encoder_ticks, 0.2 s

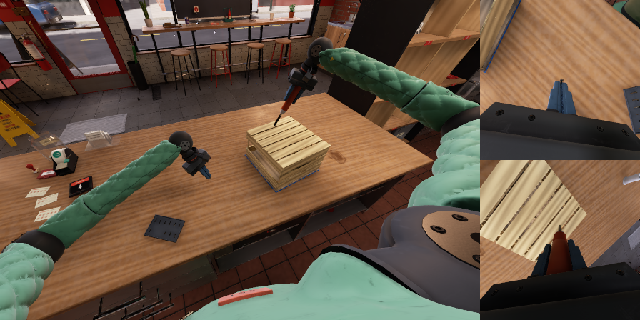R joints 65 73 -56 100 -84 85 -129, 756 -525 1137, 15 30 -94, 41 85 34, 31. L joints 51 25 -65 106 73 -88 97, 650 -75 900, -17 -33 -93, -48 85 -22, 2. Torso joints 762. Base. Head -21 46. Camera 139 -35 1522, 64 -25 -73, -36 -93 0
2783,2877,1416,3184,1095,3019,576,31,2624,2338,1304,3254,2874,1048,3157,2,762,0,0,2048,1806,2571

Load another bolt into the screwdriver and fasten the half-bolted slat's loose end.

2729,2925,1436,3267,1160,2911,592,21,2622,2282,1335,3205,2887,1054,3279,0,763,0,0,2048,1807,2571
